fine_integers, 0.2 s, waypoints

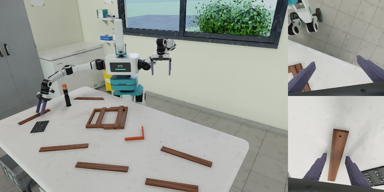R 610 -619 21, 44 -23 -87, 45 89 0, 58. L 382 406 296, 0 -1 -100, 0 100 -1, 128. Base. Camera 1988 509 875, -89 -14 -44, -14 99 -4
60977,-61943,2122,6116,25655,-1661,5759,38232,40583,29634,-7,-31400,89,12800,0,0,0

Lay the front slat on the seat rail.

61117,-61932,1895,6114,25635,-1669,5759,38227,40584,29633,-10,-31396,89,12800,3,-5,-3
